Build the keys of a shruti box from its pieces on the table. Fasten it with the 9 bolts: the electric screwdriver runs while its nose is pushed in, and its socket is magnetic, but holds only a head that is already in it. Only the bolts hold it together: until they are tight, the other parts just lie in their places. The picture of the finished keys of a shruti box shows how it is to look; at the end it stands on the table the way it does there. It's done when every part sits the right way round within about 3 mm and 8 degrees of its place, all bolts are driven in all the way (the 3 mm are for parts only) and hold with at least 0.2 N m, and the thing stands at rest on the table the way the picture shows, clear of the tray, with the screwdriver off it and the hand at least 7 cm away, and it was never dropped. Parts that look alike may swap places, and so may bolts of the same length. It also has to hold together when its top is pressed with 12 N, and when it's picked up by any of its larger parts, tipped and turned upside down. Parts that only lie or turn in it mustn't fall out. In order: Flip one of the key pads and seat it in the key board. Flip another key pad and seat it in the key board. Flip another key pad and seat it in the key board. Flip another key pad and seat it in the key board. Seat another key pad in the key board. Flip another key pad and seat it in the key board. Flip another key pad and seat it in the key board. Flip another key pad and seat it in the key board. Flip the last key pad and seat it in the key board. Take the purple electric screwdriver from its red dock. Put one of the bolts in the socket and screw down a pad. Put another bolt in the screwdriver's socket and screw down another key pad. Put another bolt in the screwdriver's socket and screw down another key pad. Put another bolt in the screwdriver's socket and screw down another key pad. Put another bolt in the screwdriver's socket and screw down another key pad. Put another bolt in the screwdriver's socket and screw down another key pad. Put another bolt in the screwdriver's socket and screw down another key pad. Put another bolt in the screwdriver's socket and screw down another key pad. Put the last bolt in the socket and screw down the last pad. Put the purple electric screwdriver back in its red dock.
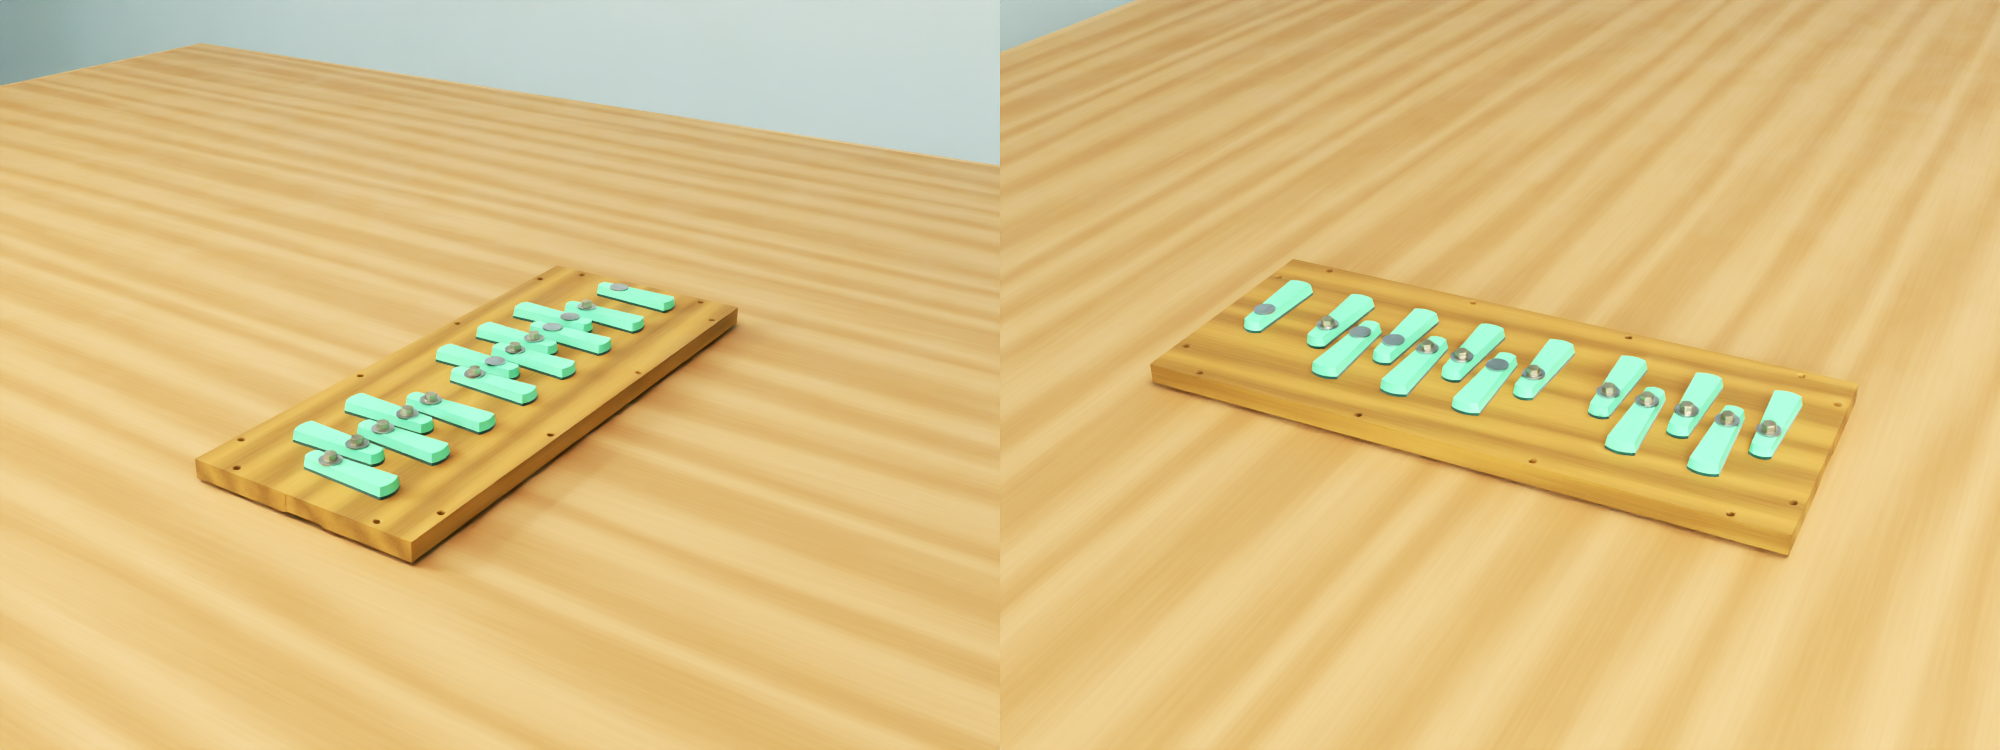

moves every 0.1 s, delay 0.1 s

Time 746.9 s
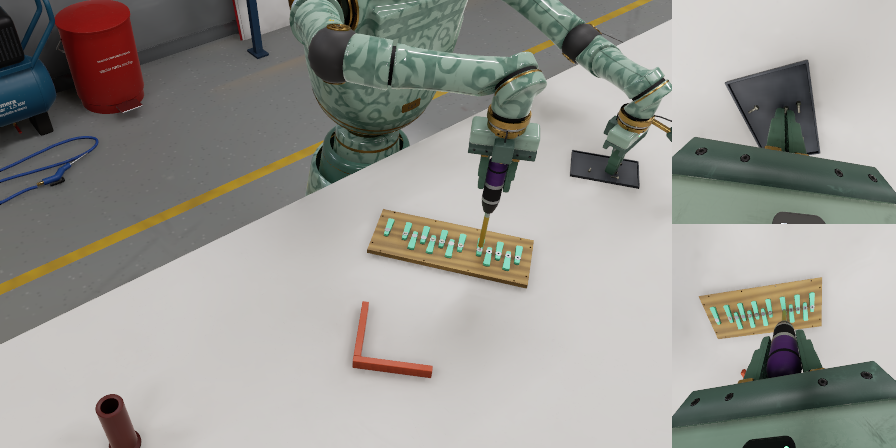C543 R570694484501600498598499480033e500636499 L656737550495600506431501428002e646693618

R500501501
hold
hold
hold
hold
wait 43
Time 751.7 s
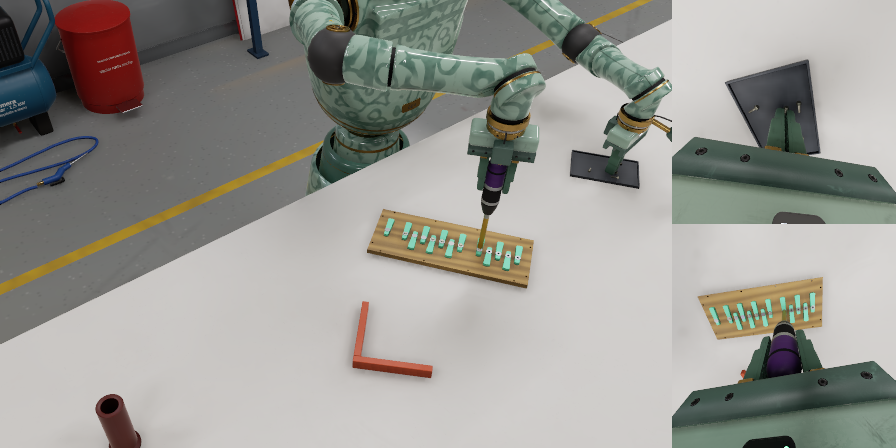C543 R570694484501600498598499480033e500636499 L656737551495600506431501428002e646693618

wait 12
R500501500
R500502500
R499503501
R499503501
hold
R500502500
